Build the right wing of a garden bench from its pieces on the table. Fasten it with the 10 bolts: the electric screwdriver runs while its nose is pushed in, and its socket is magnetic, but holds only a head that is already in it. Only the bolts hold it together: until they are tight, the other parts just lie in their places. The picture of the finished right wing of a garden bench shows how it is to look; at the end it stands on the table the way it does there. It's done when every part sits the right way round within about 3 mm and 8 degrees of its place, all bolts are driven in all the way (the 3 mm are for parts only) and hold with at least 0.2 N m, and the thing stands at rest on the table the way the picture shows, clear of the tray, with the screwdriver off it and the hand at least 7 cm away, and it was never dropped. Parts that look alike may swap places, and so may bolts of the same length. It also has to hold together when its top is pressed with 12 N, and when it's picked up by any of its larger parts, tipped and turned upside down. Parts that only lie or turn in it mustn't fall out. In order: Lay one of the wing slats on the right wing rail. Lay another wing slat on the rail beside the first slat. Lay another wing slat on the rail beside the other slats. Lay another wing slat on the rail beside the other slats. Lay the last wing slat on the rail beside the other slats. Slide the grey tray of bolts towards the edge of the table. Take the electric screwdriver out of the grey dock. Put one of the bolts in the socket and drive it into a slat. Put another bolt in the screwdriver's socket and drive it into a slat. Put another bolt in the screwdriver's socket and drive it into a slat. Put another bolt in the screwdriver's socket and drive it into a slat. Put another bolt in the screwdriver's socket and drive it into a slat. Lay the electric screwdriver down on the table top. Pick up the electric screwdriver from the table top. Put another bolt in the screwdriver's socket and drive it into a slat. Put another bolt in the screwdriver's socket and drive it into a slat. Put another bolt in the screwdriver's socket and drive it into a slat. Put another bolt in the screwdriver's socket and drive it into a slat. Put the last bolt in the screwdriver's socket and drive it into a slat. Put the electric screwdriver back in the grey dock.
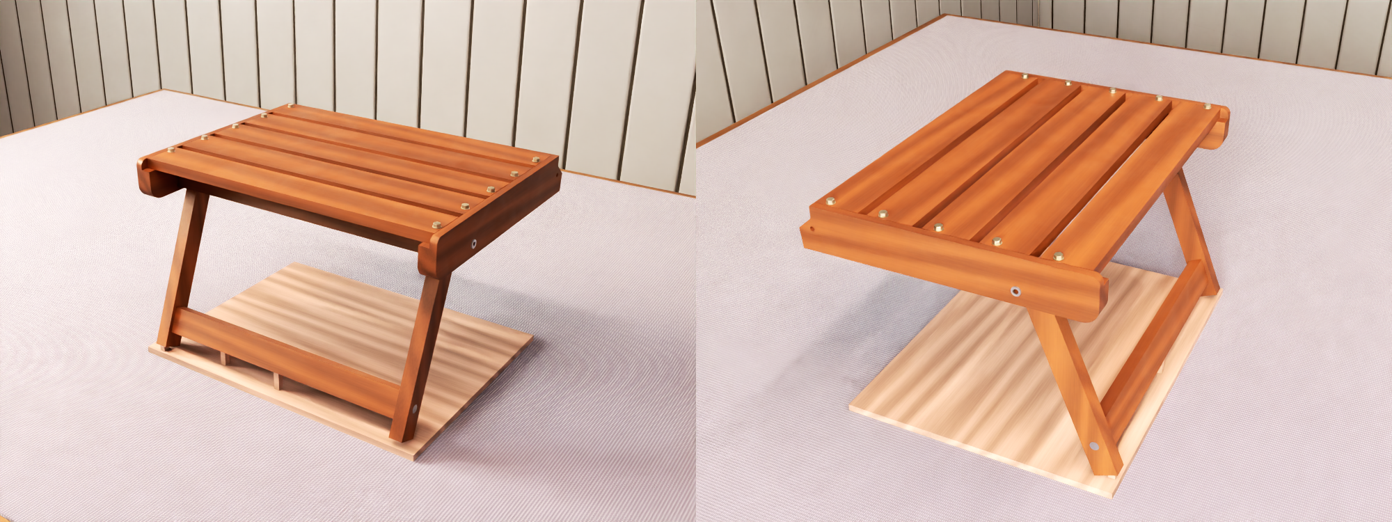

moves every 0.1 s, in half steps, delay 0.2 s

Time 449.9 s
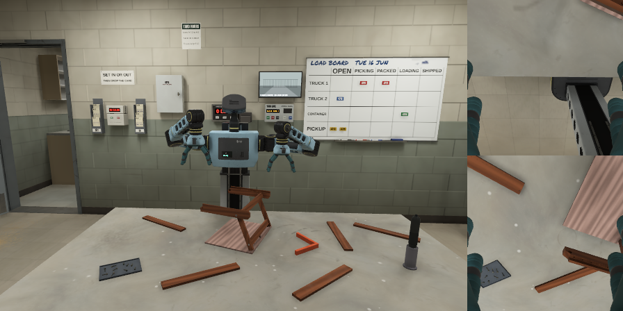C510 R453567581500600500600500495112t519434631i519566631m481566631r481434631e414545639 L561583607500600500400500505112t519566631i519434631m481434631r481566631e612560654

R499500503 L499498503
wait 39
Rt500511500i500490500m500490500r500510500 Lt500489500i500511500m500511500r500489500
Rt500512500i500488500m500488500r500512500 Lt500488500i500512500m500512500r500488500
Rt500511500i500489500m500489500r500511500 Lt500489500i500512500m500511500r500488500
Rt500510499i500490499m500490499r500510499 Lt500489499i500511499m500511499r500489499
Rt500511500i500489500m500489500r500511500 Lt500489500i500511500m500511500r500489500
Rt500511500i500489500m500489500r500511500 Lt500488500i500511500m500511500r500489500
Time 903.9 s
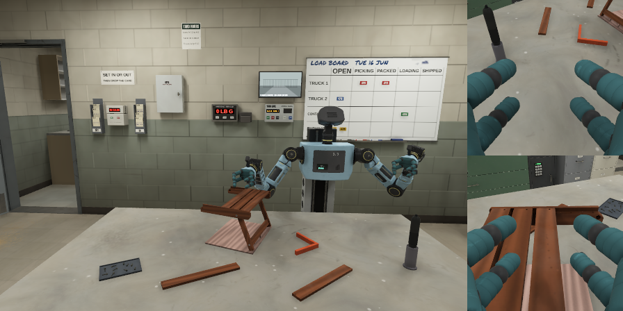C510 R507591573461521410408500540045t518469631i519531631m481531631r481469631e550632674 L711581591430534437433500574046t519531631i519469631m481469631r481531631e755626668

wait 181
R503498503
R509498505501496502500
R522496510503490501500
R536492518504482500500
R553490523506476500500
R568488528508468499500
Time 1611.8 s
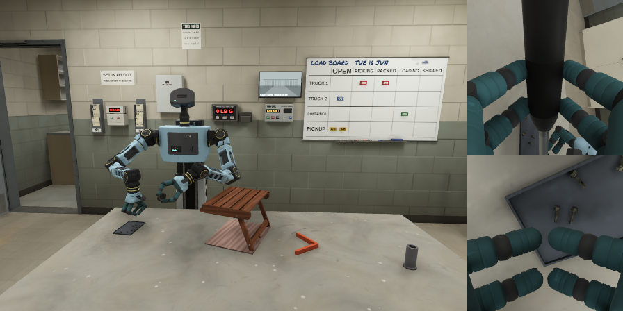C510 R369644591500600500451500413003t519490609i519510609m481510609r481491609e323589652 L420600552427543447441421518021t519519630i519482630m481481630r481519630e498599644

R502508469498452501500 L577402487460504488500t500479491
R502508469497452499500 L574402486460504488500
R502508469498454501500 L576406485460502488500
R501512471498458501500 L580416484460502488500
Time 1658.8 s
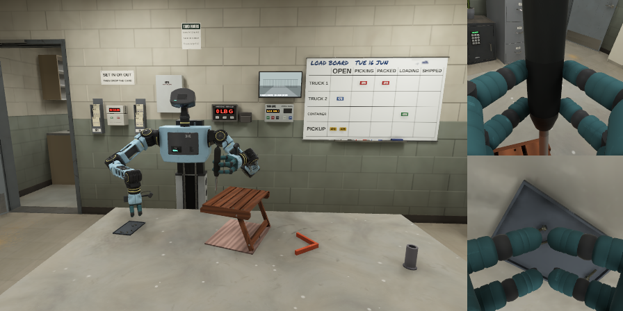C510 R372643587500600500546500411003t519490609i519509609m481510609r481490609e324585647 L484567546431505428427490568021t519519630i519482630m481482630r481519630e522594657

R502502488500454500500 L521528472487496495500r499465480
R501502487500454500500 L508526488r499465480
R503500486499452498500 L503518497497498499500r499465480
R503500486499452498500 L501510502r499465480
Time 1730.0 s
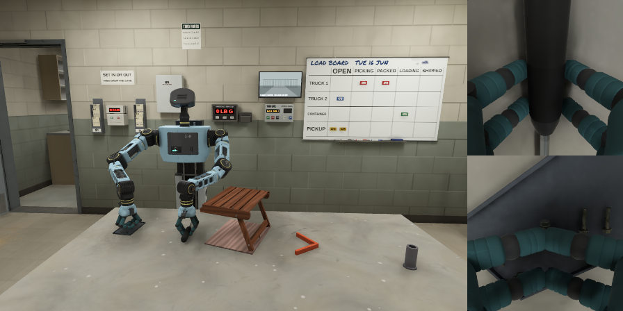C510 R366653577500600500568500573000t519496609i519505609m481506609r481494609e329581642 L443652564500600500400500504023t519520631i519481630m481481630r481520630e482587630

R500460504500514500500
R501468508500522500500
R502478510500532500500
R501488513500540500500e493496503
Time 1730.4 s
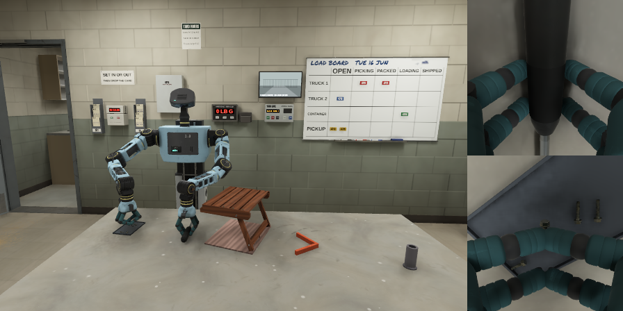C510 R366647577500600500572500569000t519496609i519505609m481506609r481494609e327580642 L443652564500600500400500504023t519520631i519481630m481481630r481520630e482587630

R502494514500544500500
R502496514500546500500m500495497
R502496516500546500500
R502496514500548500500
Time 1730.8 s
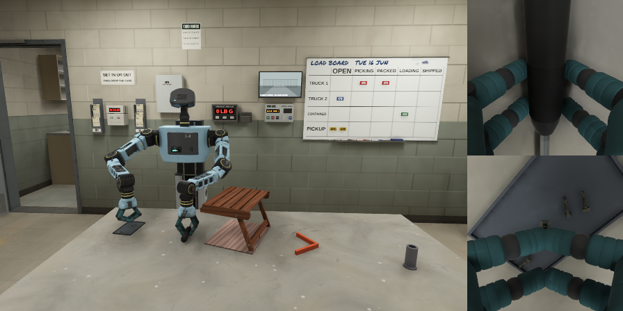C510 R366645579500600499586500551000t519496609i519505608m481506609r481494609e326579643 L443652564500600500400500504023t519520631i519481630m481481630r481520630e482587630

R502496514502548499500
R502496514502548499500
R502496514500548500500 Lr500462475
R502496514500546500500
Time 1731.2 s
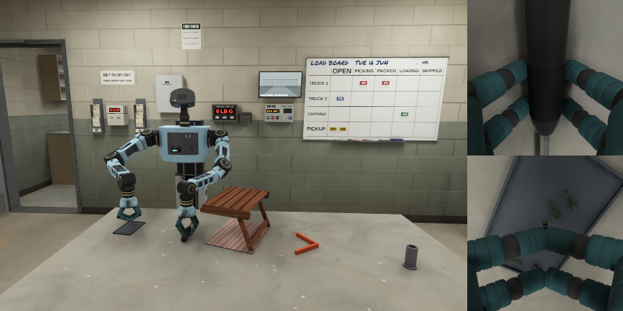C510 R367645581500600500597500525000t519496609i519505608m481506609r481494609e325580644 L443652564500600500400500504023t519520631i519481630m481481630r481520630e482587630

R502496514500546500500
R502496514500546500500 L502494504
R500496515500548500500 L500492504
R500496515500548500500 L502486504
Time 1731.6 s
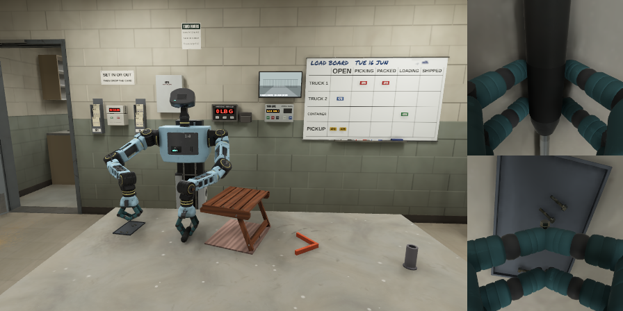C510 R367645583500600500600500497000t519496609i519505608m481506609r481494609e323582646 L443652564500600500400500504023t519520631i519481630m481481630r481520630e482587630

R502496514499548498500 L501478502
R502496516500548500500 L498466501498498501500
R502496516500546500500e495500504 L492460501497496503500
R502494514500546500500 L481458501496494510500
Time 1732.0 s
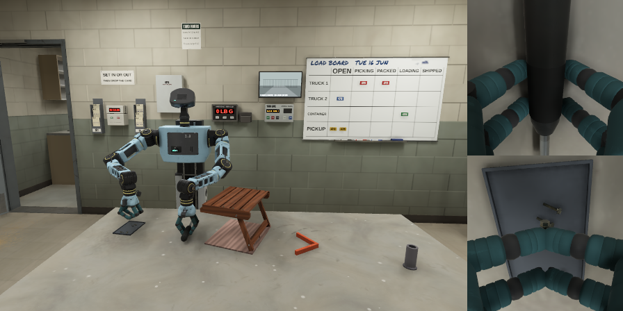C510 R367644585500600500595500468000t519496609i519505608m481506609r481494609e322583647 L443649565500600500400500504023t519520631i519481630m481481630r481520630e483586630

R502496514500546500500 L470462500494492516500
R502496514500548500500 L456470499490486524500
R502496514500548500500 L445478497489484531500
R502496514500548500500 L438484498489482535500
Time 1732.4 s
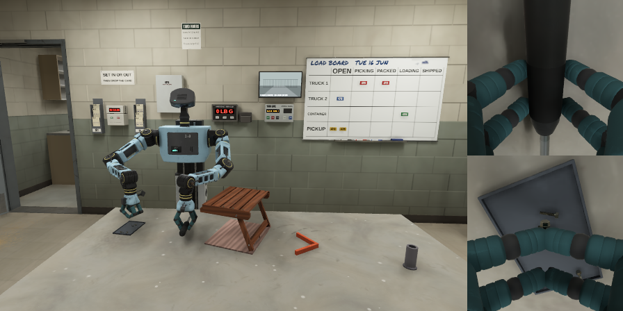C510 R368644587500600500583500444000t519496609i519505608m481506609r481494609e321583649 L439643564494600497400494500023t519520631i519481630m481481630r481520630e485587631

R502496516500546500500 L436488497487480536500
R502496514500546500500 L433488495488480538500
R501496517500548500500 L431490496488480540500
R500496515500548500500 L431490496488482540500
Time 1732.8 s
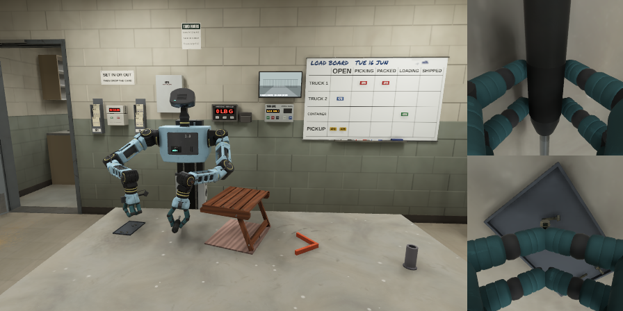C510 R368643589500600500563500423000t519496609i519505608m481506609r481494609e320584650 L428641563475596488404474490023t519520631i519481630m481481630r481520630e485591633

R502496514500548500500 L431490496488480540500e492524518
R502496514500548500500 L432488494491482541500
R502496516500546500500 L431490496492482542500
R502496514500546500500 L431490496494484542500
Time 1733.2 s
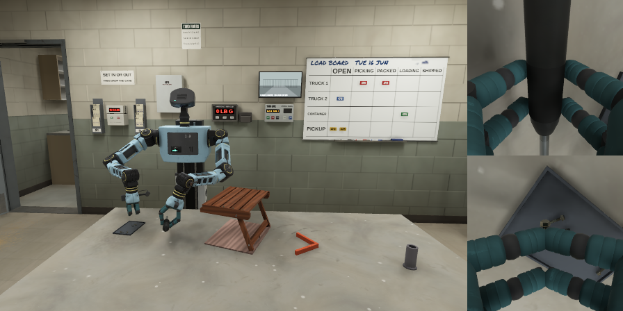C510 R368643592500600500539500408000t519496609i519505608m481506609r481494609e320586652 L415639561456587478414452482023t519520631i519481630m481481630r481519630e483595637

R502496514500548500500 L431490496494484542500
R502496514500548500500 L434492497493484540500i500535480r500463476
R502494514500548500500 L435492499495484539500
R502494514500546500500 L440494508495488535500
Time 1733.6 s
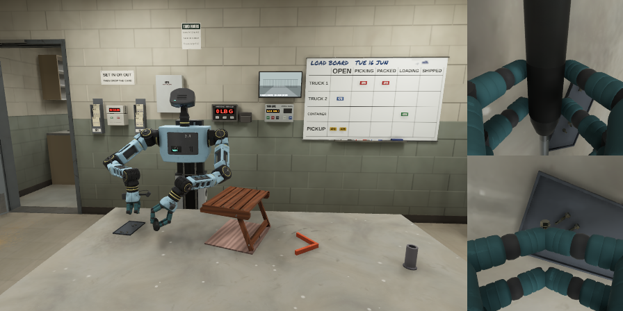C510 R368642594500600500511500401000t519496609i519505608m481506609r481494609e319587654 L403637560439574470430433477023t519520631i519481630m481481630r481519630e479599640

R502496514500546500500 L449498517496490528500
R504496514500548500500 L459502526497494519500
R504496516500548500500e498504505 L471504529498496512500
R504496516500548500500 L481504527
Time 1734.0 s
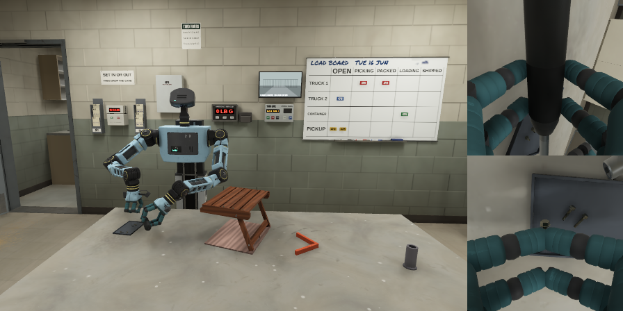C510 R368642596500600500483500401000t519496609i519505608m481506609r481494609e319589655 L393637560429560464445420474023t519520631i519481630m481481630r481519630e475603644

R502496514500546500500 L490504522
R502496514500546500500
R502496514500548500500 L499500507
R502496514500548500500 L500498504
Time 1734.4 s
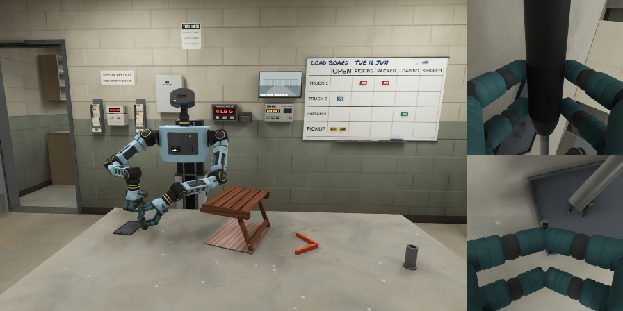C510 R368641598500600500456500410000t519496609i519505608m481506609r481494609e318590657 L389638564427558463449418474023t519520631i519481630m481481630r481519630e475606647

R502496514500548500500
R502498514500546500500
R504496514500546500500
R505496511500546500500
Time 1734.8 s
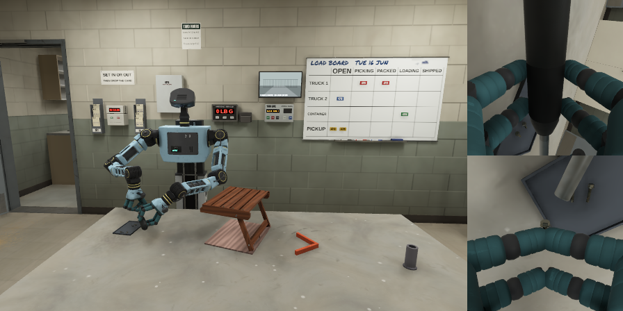C510 R368641600501600500435501424000t519496609i519505608m481506609r481494609e318591658 L389638565427558463449418474023t519520631i519481630m481481630r481519630e475606647

R506496508501542502500
R508496503501534502500
R510496498500526500500
R508498494500518500500
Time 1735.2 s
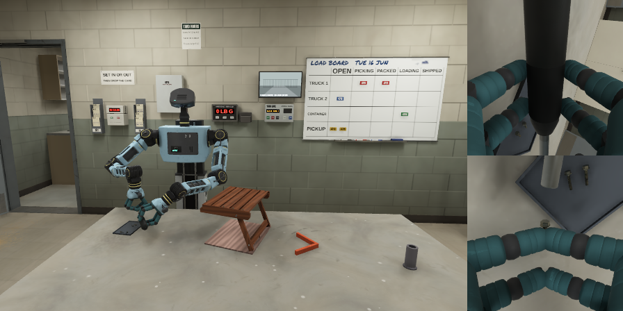C510 R368640601500600500417501444000t519496609i519505608m481506609r481494609e319593660 L389638565427558463449418474023t519520631i519481630m481481630r481519630e475606647

R507498491
R506498493
hold
hold
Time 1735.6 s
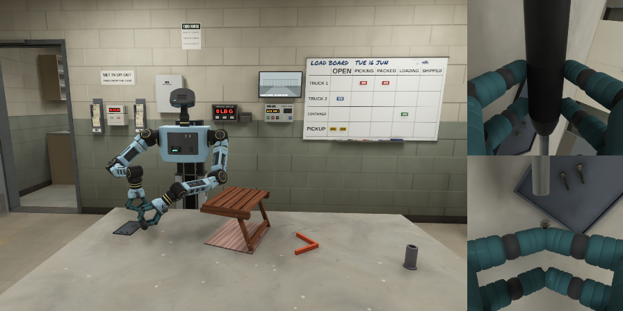C510 R370640600500600501411501455000t519496609i519505608m481506609r481494609e321594658 L389638565427558463449418474023t519520631i519481630m481481630r481519630e475606647

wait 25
Lm500537477
hold
hold
hold
hold
hold
R502500499
R504500498
R507500495
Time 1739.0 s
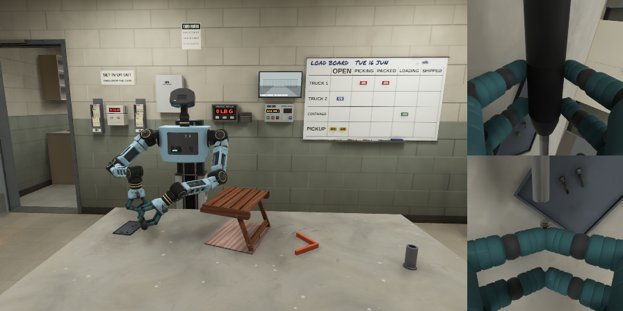C510 R370640599500600501411501455000t519496609i519505608m481506609r481494609e321594658 L389638565427558463449418474023t519520631i519481630m481481630r481519630e475606647

R508500494
R510500492
R510500492
R508498492
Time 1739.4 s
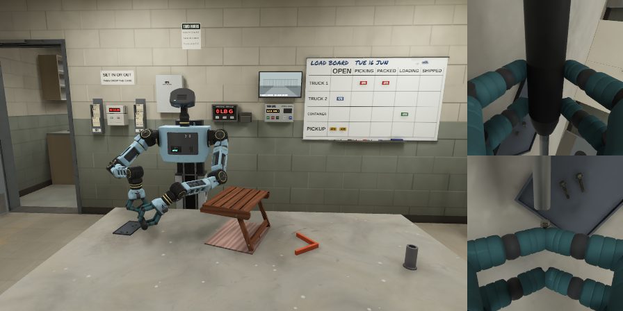C510 R371641598500600501411501455000t519496609i519505608m481506609r481494609e322594657 L389638565427558463449418474023t519520631i519481630m481481630r481519630e475606647

R507498495
R505498496
R503498497
R503498497
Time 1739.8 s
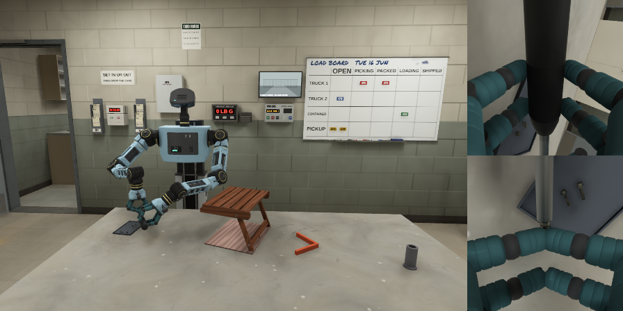C510 R372641597500600501411501455000t519496609i519505608m481506609r481494609e324594656 L389638565427558463449418474023t519520631i519481630m481481630r481519630e475606647

R505498496
R505498496
R505498496
R505498496
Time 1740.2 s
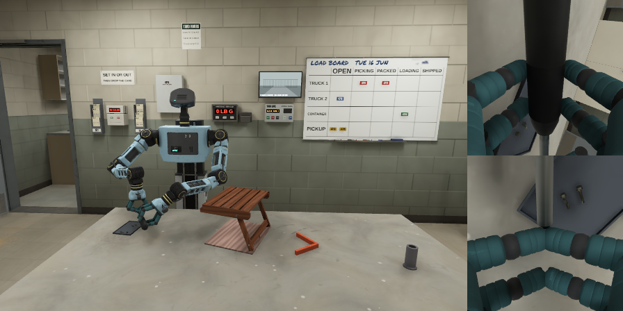C510 R372641596500600501411501455000t519496609i519505609m481506609r481494609e324594655 L389638565427558463449418474023t519520631i519481630m481481630r481519630e475606647

R504498494
R506496493
R506496493
hold
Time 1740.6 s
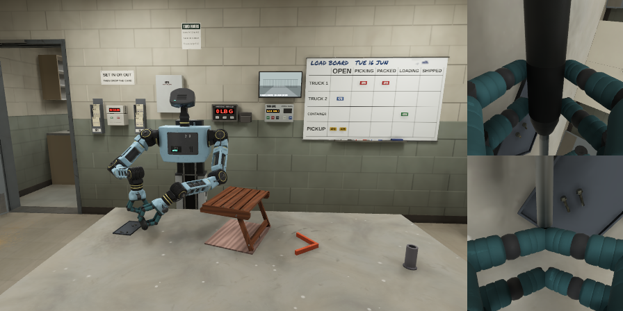C510 R373641595500600501411501455000t519496609i519505609m481506609r481494609e325594655 L389638564427558463449418474023t519520631i519481630m481481630r481519630e475606647

R505498496 Lr500463477
hold
hold
hold
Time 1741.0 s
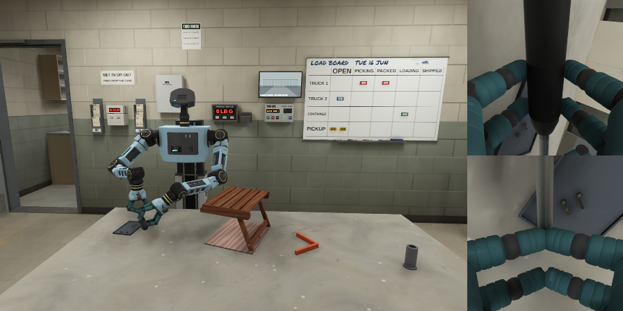C510 R373640595500600501411501455000t519496609i519505609m481506609r481494609e325594654 L389638564427558463449418474023t519520631i519481630m481480630r481519630e475606647

hold
Ri500496497m500494496r500506496
Rt500503498
Ri500495496r500507495
